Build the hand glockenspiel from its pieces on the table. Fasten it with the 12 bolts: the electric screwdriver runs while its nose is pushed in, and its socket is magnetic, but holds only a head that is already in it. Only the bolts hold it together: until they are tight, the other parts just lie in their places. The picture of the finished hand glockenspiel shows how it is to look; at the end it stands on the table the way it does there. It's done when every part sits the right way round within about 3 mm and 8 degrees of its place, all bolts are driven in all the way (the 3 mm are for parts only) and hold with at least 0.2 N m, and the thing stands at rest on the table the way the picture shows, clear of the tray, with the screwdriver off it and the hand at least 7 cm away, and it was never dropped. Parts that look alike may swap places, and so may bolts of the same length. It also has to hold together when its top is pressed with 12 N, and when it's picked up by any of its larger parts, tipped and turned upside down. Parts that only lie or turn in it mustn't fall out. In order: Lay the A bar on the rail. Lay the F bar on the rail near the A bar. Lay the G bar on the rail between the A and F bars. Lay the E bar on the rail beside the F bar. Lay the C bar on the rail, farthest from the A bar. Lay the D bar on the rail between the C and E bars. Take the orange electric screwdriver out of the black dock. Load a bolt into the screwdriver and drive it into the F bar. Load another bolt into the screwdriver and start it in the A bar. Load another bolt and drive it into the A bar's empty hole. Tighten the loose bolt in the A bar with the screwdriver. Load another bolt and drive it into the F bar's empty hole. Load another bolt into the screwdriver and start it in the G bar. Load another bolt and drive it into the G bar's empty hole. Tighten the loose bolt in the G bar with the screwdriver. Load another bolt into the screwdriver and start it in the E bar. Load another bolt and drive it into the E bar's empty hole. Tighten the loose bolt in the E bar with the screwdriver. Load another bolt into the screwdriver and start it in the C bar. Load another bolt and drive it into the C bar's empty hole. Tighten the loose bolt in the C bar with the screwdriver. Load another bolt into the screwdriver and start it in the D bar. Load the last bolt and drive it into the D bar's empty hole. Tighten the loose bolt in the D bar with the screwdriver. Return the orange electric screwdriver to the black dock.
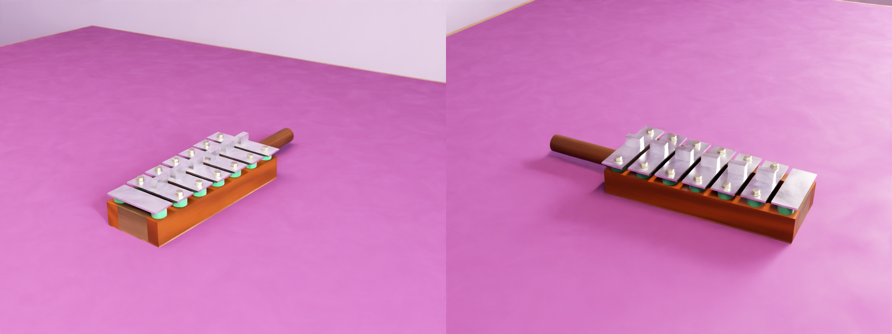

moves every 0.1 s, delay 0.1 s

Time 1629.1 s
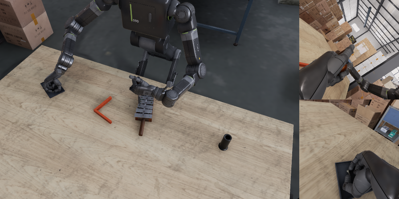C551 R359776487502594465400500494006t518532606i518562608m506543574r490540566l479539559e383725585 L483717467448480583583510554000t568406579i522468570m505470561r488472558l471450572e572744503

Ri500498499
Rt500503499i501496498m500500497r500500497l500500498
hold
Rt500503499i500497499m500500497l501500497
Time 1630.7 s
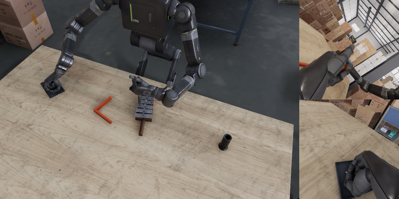C551 R359777487502594465400500494000t518539605i519554607m506544565r490542557l478541552e383725585 L483717467448480583583510554000t568406579i522468570m505470561r488472558l471450572e572744503

Rt499495501i499505501m500499507r500499504l500499503
Rt499494501i499506501m500499505r500498507l501498506
Ri499505501m500500503l501498505
Rt500497501i499504501m500500502r500499504
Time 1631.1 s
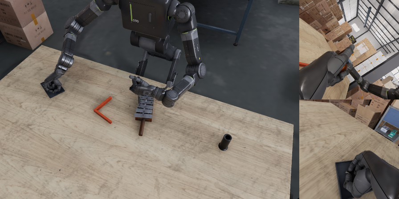C551 R359776487502594465400500494002t517534606i518560607m506543570r490540565l479539558e383725585 L483717467448480583583510554000t568406579i522468570m505470561r488472558l471450572e572744503

R501498501t500498501m500500502r500500502l500500502
R501496501m500500503
R500492500
R500487500t500501500i500499500m500500502
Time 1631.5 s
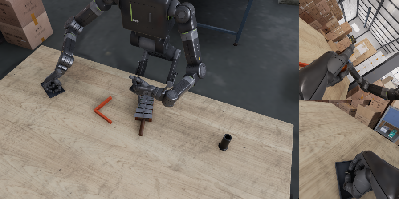C551 R359775487502594465400500494005t517533606i518562608m506543573r490540566l479539560e383725585 L483717467448480583583510554000t568406579i522468570m505470561r488472558l471450572e572744503

R500484500
R501484500
R501486501
R500490501
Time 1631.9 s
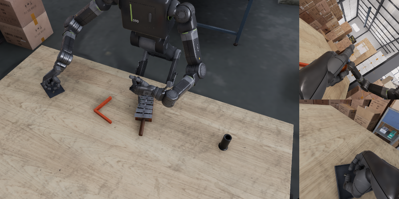C551 R359770488502594465400500494003t517534606i518561608m506543574r490540566l479539560e381723586 L483717467448480583583510554000t568406579i522468570m505470561r488472558l471450572e572744503

R500494501
hold
R501498500
hold
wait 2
